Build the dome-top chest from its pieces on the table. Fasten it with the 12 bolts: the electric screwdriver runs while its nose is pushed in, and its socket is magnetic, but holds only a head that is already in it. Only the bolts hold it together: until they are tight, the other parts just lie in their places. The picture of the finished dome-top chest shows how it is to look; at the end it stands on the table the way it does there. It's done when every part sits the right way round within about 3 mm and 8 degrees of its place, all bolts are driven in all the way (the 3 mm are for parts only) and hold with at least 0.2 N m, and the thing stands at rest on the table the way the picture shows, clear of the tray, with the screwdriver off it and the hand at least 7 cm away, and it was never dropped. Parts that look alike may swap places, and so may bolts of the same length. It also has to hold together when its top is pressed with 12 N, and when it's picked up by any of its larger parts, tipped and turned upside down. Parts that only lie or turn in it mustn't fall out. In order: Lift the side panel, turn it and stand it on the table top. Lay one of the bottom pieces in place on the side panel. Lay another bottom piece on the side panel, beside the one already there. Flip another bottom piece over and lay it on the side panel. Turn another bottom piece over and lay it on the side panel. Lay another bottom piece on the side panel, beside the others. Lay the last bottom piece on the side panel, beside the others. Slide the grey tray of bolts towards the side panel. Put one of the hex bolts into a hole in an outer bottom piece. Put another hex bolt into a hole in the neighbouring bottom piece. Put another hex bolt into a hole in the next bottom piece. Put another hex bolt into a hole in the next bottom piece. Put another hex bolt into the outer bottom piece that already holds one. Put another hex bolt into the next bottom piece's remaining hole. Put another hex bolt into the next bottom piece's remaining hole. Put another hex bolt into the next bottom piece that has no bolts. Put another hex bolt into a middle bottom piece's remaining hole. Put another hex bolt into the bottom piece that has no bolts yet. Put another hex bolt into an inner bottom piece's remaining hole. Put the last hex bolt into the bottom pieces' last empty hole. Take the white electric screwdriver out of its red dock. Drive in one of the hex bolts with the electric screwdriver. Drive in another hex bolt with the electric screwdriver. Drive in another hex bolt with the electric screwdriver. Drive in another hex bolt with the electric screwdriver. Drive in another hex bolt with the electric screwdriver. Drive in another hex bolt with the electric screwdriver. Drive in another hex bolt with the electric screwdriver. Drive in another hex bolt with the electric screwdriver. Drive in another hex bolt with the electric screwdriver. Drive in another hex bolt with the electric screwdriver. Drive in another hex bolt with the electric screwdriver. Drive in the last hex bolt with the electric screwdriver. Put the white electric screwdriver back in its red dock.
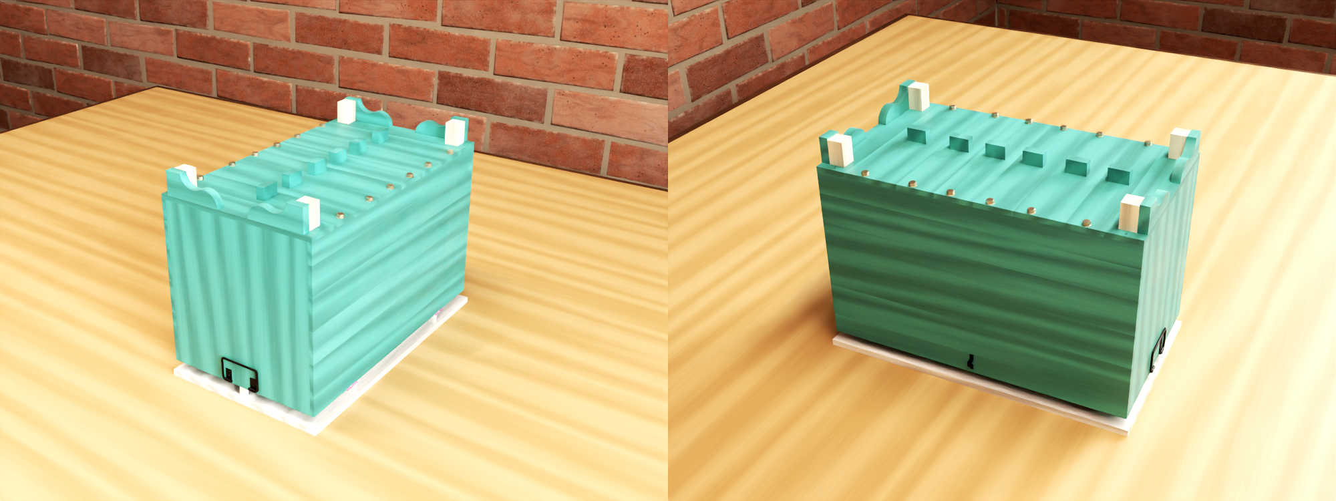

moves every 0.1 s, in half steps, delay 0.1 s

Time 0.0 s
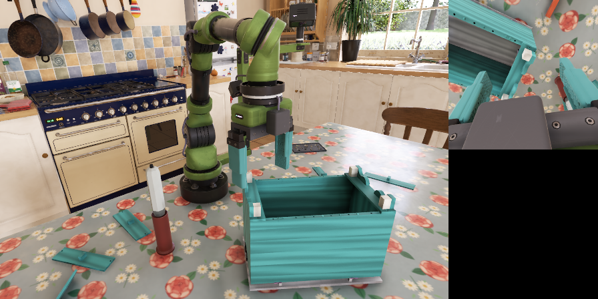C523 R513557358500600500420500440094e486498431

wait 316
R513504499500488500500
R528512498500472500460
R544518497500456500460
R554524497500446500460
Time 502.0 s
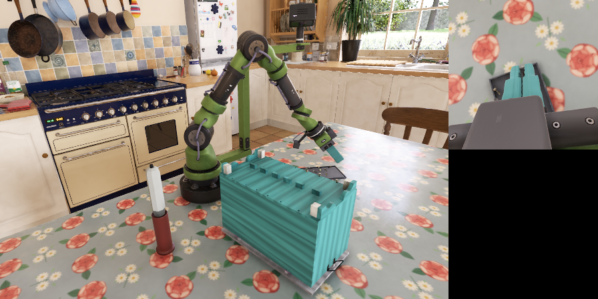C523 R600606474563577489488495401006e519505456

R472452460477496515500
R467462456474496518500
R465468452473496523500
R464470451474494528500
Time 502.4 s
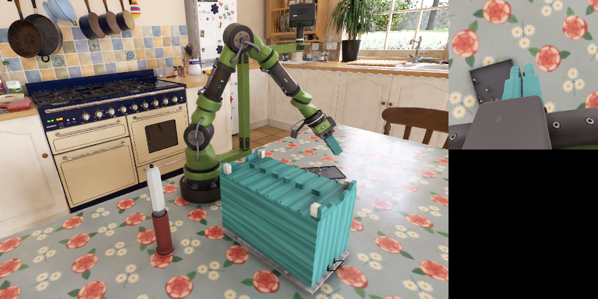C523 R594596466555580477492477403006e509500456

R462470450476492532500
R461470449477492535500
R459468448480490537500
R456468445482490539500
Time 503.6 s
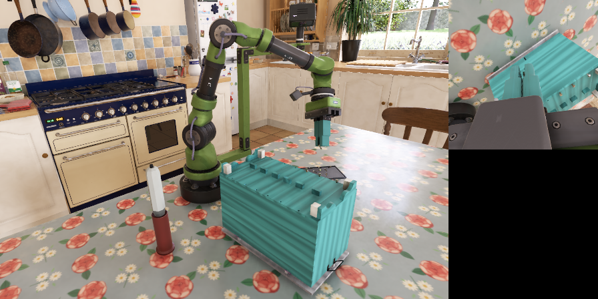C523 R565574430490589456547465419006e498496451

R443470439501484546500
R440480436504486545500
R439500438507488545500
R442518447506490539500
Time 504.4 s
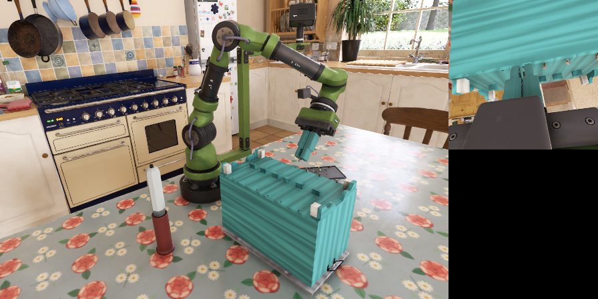C523 R545575409453577456568499426006e502498446

hold
hold
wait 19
R495504494
R488508489
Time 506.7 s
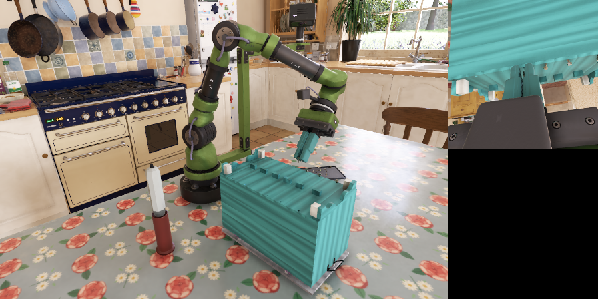C523 R544575409454577456568499427006e502498446

R487510491
R494508495
R498506496
hold
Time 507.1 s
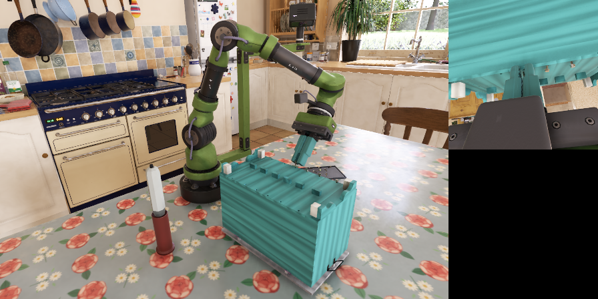C523 R542577407454577456568499427006e501498445

R498504499
hold
R499502502
hold
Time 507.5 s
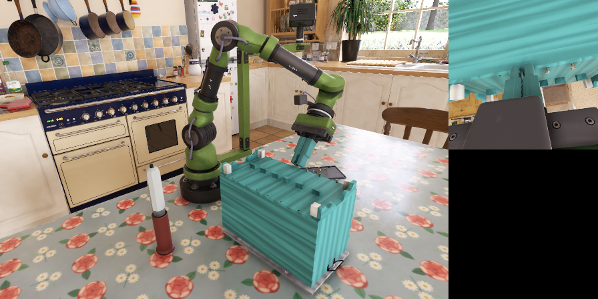C523 R542577407454577456568499426006e501498445

R497500500
R498500499
R500500497
R502502497
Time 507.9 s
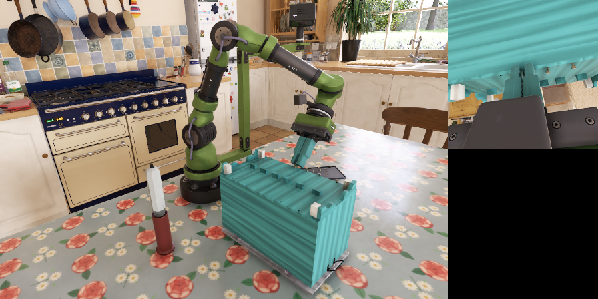C523 R542577407454577456568499427006e501498445

R503502500
hold
R500502503
R499502502
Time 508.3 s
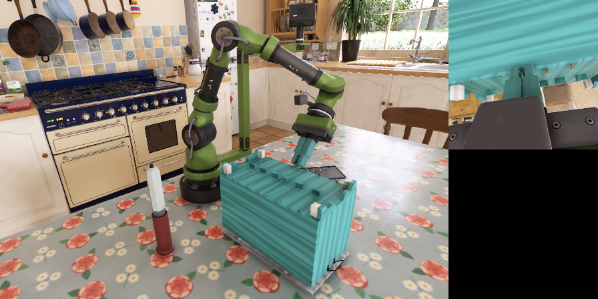C523 R542578407453577456568499426006e501498445

R497500500
R497500498
hold
R500500497
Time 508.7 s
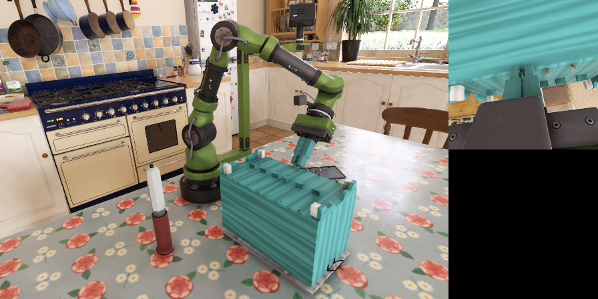C523 R542578407454577456568499427006e501498445

R502500497
hold
R500504500
hold
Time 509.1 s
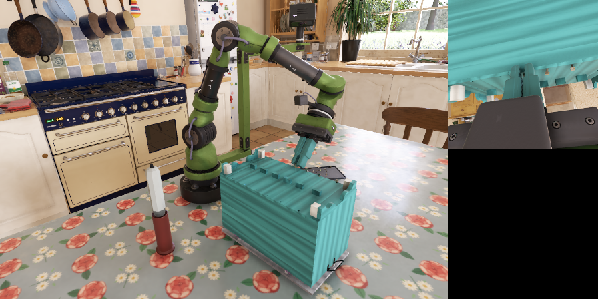C523 R542578407453577456568499426006e501498445

R500504500
hold
hold
hold
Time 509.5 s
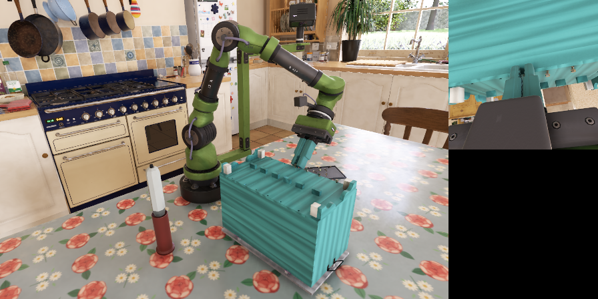C523 R542578407454577456568499426006e501498445

hold
hold
hold
hold
hold
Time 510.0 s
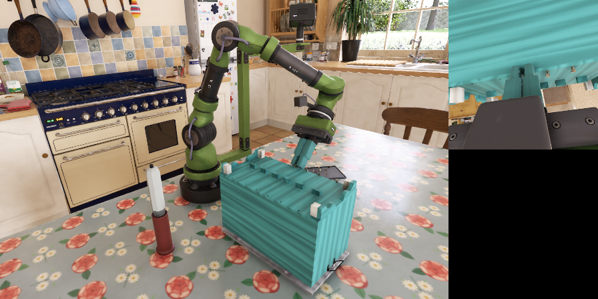C523 R542578407454577456568499426006e501498445

hold
hold
hold
hold
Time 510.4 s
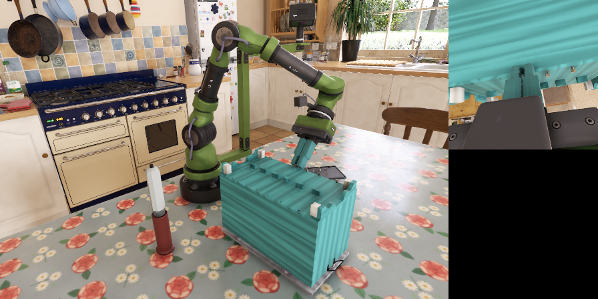C523 R542578407454577456568499426006e501498445

hold
hold
hold
hold
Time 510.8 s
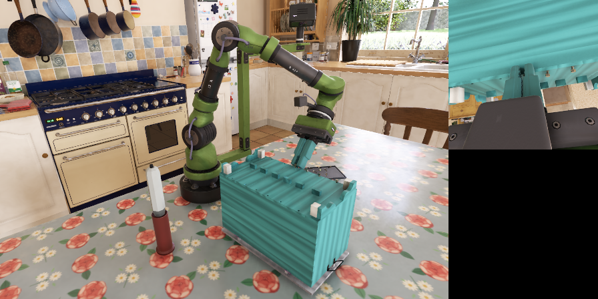C523 R542578407454577456568499426006e501498445

hold
hold
hold
hold
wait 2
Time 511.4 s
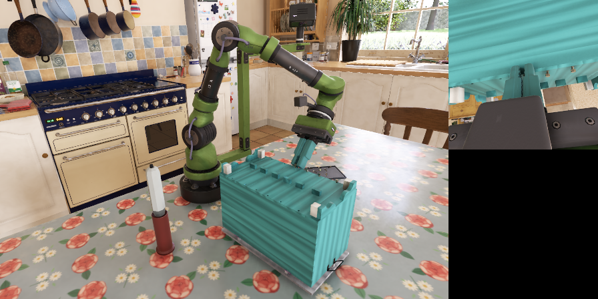C523 R542578407454577456568499426006e501498445

hold
hold
hold
hold
hold
